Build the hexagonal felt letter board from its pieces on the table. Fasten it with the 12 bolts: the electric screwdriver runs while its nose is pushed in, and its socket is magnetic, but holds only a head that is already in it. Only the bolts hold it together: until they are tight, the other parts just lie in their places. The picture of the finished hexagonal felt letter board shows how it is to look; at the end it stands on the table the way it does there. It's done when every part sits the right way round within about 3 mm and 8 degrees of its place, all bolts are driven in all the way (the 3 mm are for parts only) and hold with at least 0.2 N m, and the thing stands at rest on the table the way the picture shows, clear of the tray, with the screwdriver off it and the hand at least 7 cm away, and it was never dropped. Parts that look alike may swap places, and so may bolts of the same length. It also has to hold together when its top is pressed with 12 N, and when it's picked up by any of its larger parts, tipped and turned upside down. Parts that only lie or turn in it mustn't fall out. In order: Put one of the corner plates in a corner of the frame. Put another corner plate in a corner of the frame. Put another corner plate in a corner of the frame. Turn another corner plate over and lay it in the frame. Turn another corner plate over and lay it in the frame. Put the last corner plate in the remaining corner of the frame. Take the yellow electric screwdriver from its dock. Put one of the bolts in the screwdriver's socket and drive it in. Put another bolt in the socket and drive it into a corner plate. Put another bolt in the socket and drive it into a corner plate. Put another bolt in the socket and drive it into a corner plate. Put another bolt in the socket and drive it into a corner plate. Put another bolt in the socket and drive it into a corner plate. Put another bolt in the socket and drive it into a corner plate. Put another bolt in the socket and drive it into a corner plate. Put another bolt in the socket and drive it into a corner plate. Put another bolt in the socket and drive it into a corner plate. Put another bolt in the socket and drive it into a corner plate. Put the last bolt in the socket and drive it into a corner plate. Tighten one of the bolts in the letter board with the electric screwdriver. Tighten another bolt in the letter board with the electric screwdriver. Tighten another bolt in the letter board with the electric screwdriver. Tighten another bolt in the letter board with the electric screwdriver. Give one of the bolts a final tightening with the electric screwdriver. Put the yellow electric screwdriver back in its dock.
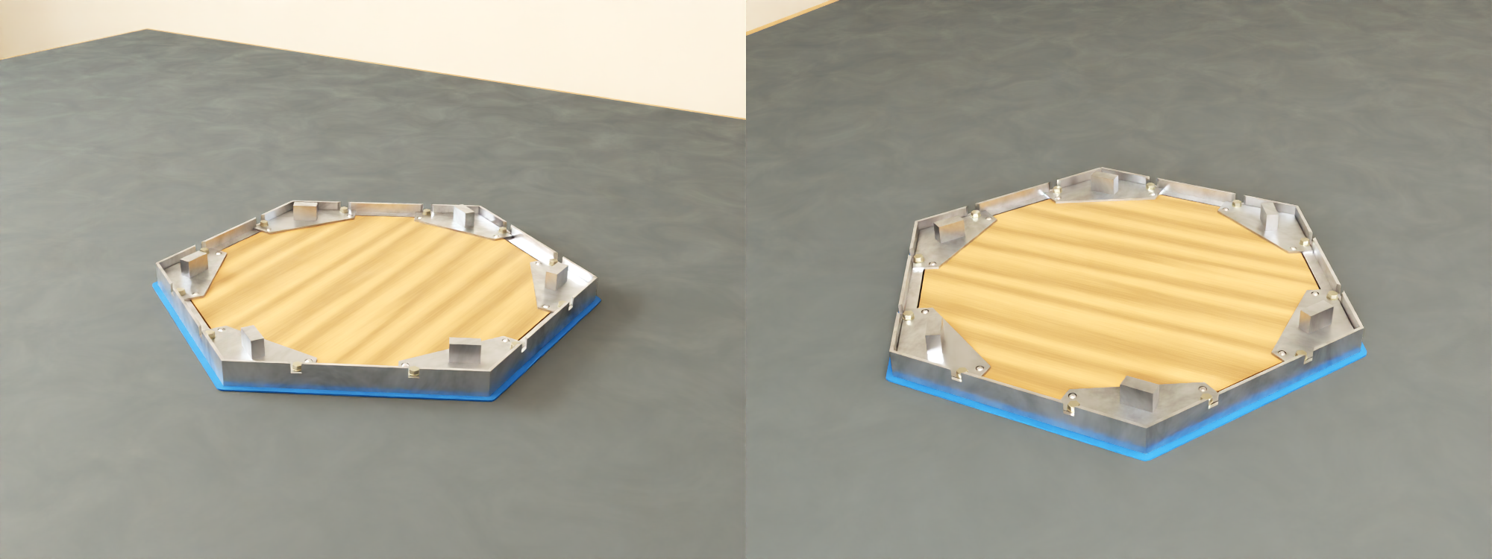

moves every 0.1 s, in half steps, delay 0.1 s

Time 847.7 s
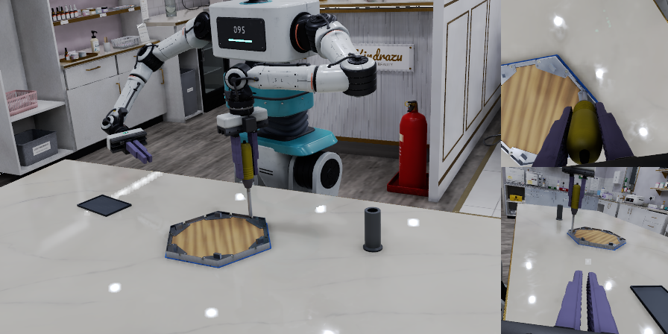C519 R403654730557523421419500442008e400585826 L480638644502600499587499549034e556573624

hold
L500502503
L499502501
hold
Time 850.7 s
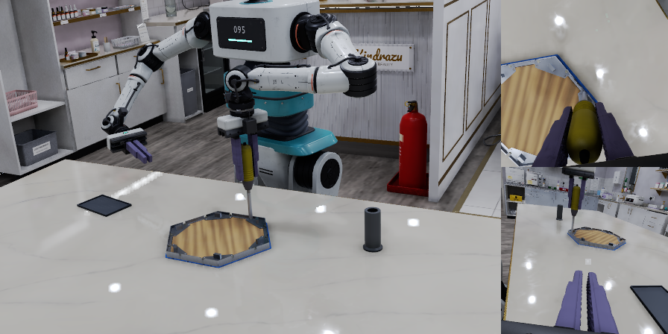C519 R403654730557523421419500442008e400585826 L480640644501600499586499550034e556574624

L500506500501488501500
L500506500499488501500
L500506500499488501500
L500506500501488501500
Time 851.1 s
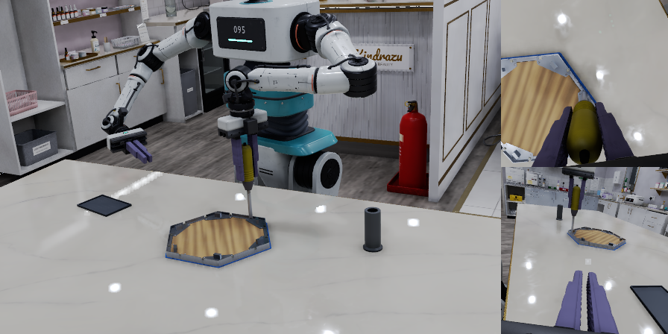C519 R403654730557523421419500442008e400585826 L480640644501600499582500557034e556574624

L499506499501488501500
L499506501499488501500
L499506501499486501500
L500506500500486503500
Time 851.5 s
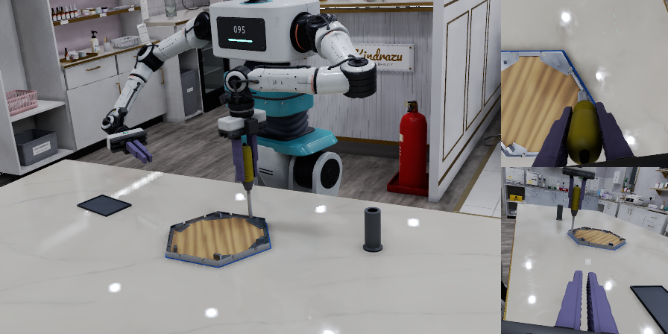C519 R403654730557523421419500442008e400585826 L480640644502600499577499564034e556574625

L500506497501488501500
L499506499501488501500
L500506500499488501500
L500506500499488501500
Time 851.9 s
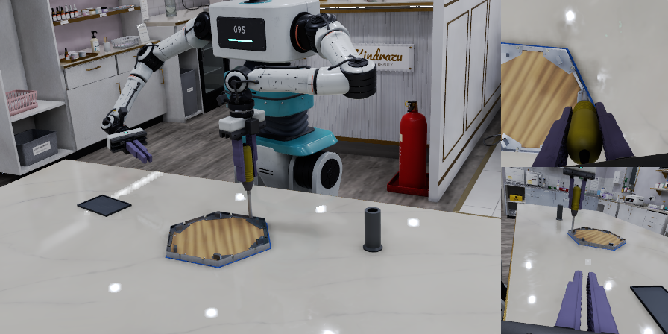C519 R403654730557523421419500442008e400585826 L480640643502600500570499571034e556575625

L500506500500488503500
L499506499500488503500
L499506499499488501500
L499506499500486500500
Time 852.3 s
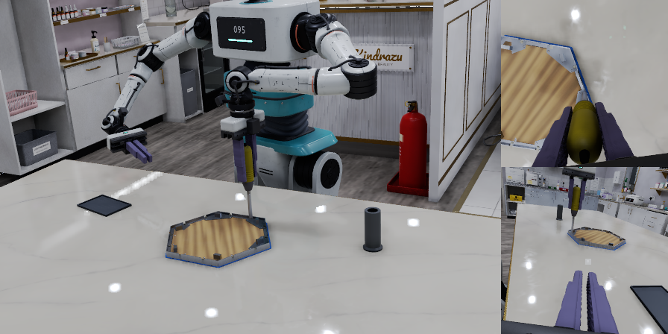C519 R403654730557523421419500442008e400585826 L480641643501600499564500577034e556575625

L500504500500488503500
L500498500500492503500
L500496500499494501500
hold
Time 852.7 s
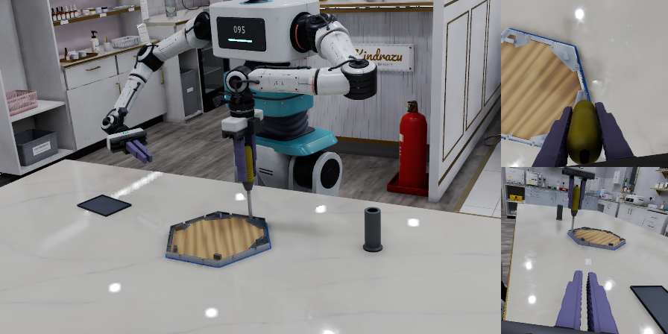C519 R403654730557523421419500442008e400585826 L480640642501600500557500582034e556575625

hold
hold
hold
hold
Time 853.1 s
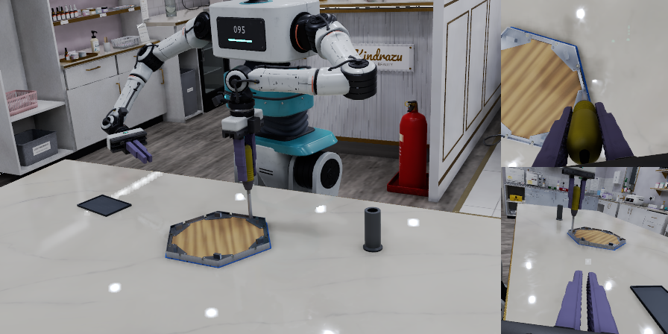C519 R403654730557523421419500442008e400585826 L480640642502600499556500583034e556575625

L500506500
L500514500
hold
L500504500
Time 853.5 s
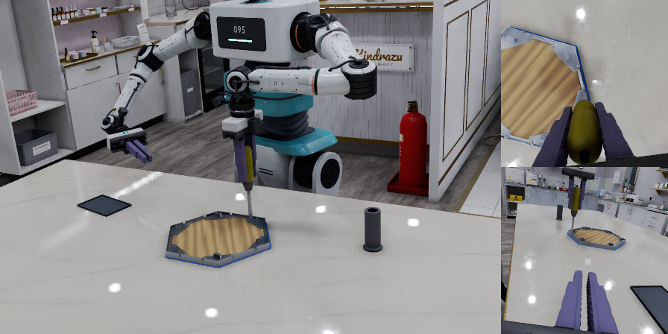C519 R403653731557523421419500442008e400585826 L480641642501600499556500583034e556575625

hold
L501504499
L500502497
L500496497
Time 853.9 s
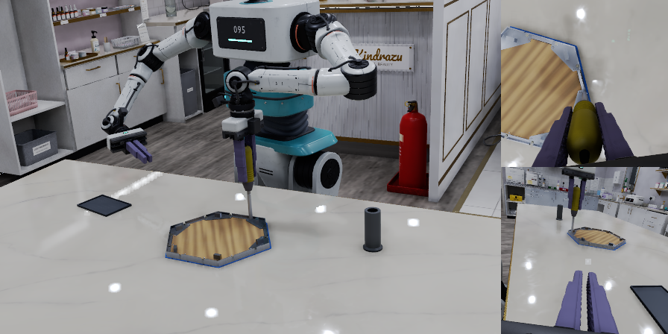C519 R403654730557523421419500442008e400585826 L480641642501600499556500583034e557575625

L499496499
hold
hold
hold
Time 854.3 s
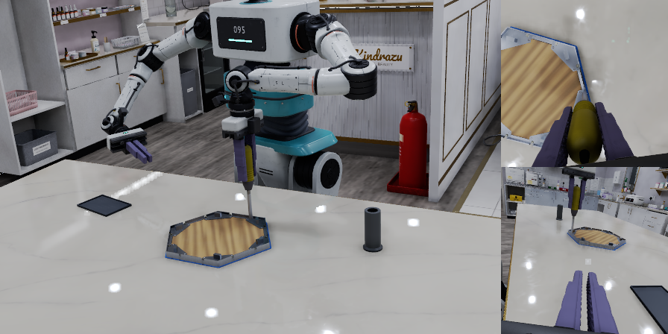C519 R403654730557523421419500442008e400585826 L480640642502600500556499583034e556575625

hold
L499502499
L500510500
L501516499
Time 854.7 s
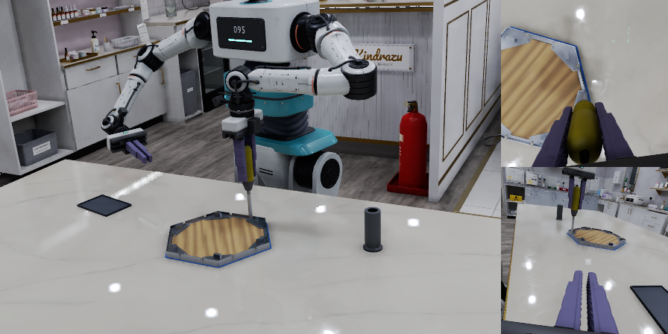C519 R403654730557523421419500442008e400585826 L480640642502600500556499583034e556575625

L501510499
L501502499
L500498500e500492497
L499496499
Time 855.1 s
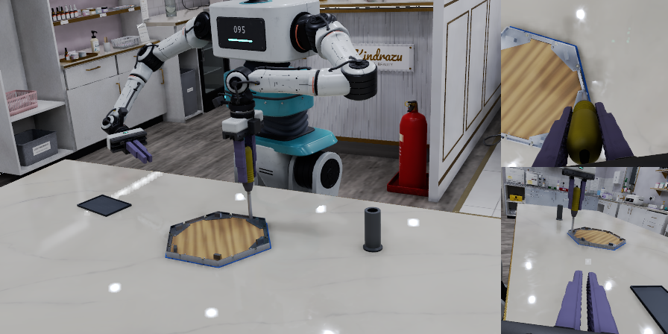C519 R403654730557523421419500442008e400585826 L480641642501600500556500583034e557575625

hold
L500498500
hold
hold
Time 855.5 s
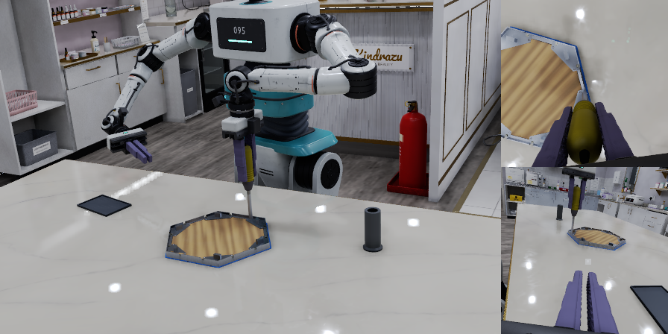C519 R403654730557523421419500442008e400585826 L480640642501600500556500583034e556574625

hold
L499506499
L499516499
L500514500
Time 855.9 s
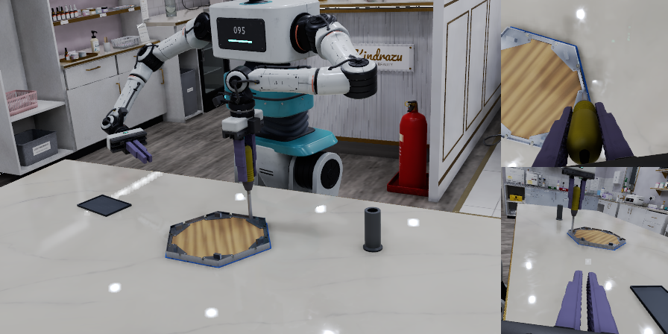C519 R403653730557523421419500442008e400585826 L480640642501600500556499583034e556575625

L500496500
L500490500
hold
L500496500
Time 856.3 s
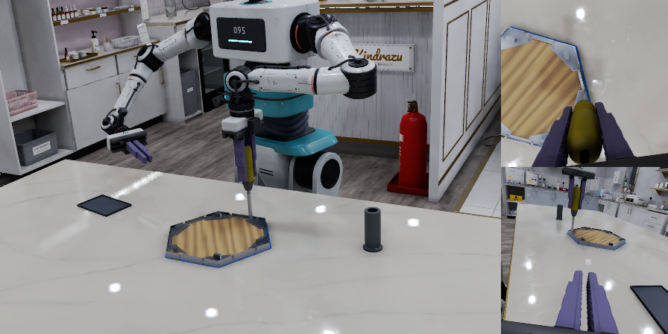C519 R403654730557523421419500442008e400585826 L480640642502600499556500583034e556575625

hold
hold
L499498499
L499506499
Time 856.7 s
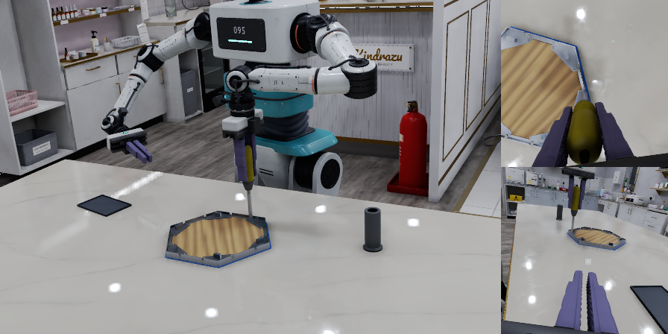C519 R403654730557523421419500442008e400585826 L480640642501600499556500583034e557575625

L499518499
L500512500
L500494500
L500492500
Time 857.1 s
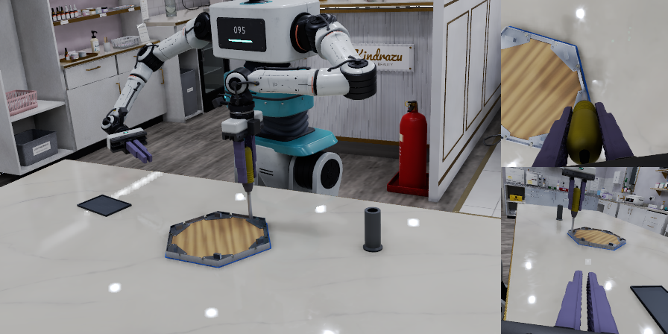C519 R403653731557523421419500442008e400585826 L480641642502600499556500583034e556575625

hold
hold
hold
L500498500
